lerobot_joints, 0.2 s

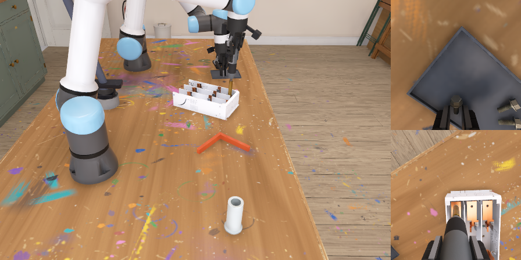R joints 28 18 87 105 88 58, 531 -7 987, -2 2 -100, -50 -87 0, 32. L joints -3 13 130 148 85 -47, 519 288 791, 9 -8 -99, 70 71 0, 14. Camera 396 -1185 1437, -1 83 -56, 100 1 0
{"right_j1.pos": 28.1, "right_j2.pos": 18.0, "right_j3.pos": 86.8, "right_j4.pos": 104.8, "right_j5.pos": 88.2, "right_j6.pos": 58.1, "right_grip.pos": 37, "left_j1.pos": -2.8, "left_j2.pos": 13.4, "left_j3.pos": 130.0, "left_j4.pos": 148.1, "left_j5.pos": 85.1, "left_j6.pos": -47.1, "left_grip.pos": 16}

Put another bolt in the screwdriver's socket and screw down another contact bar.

{"right_j1.pos": 28.2, "right_j2.pos": 17.2, "right_j3.pos": 84.3, "right_j4.pos": 101.6, "right_j5.pos": 88.3, "right_j6.pos": 58.1, "right_grip.pos": 26, "left_j1.pos": -2.8, "left_j2.pos": 13.7, "left_j3.pos": 130.1, "left_j4.pos": 148.7, "left_j5.pos": 85.0, "left_j6.pos": -47.1, "left_grip.pos": 16}
